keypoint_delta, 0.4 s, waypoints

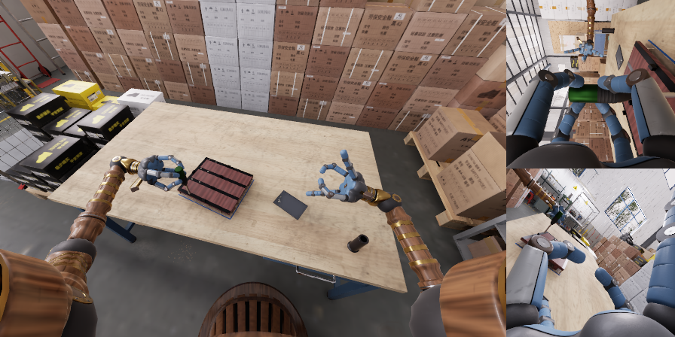R 264 575 446, -92 -19 34, 34 0 94, 30, tips 0 -25 163, 144 0 160, 0 24 163, -146 0 158. L -320 629 492, 98 1 -18, -14 69 -71, 39, tips 0 30 176, 30 1 177, -1 -28 177, -28 -2 176. Base. Head 0 50. Camera 835, 0 77 64, 100 0 0

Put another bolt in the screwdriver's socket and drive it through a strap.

R500500501499500496502500504t500500500i503500497m500501500r500500500 L500505500501490510498510490t497480488i470480481m519531480r529520481 B500500500 E499501
